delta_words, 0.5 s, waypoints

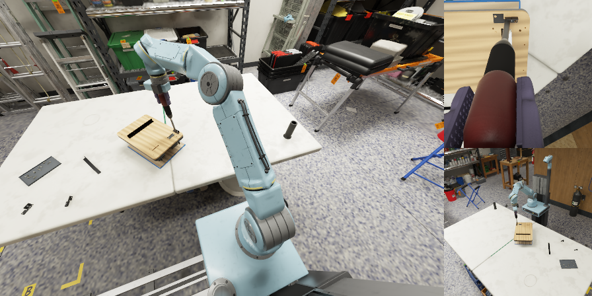R -243 389 571, 5 99 -9, 94 -8 -34, 40. Base. Camera 673, 0 78 62, 100 0 0

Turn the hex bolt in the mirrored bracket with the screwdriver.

R left 1 up 1 away 1 close 15
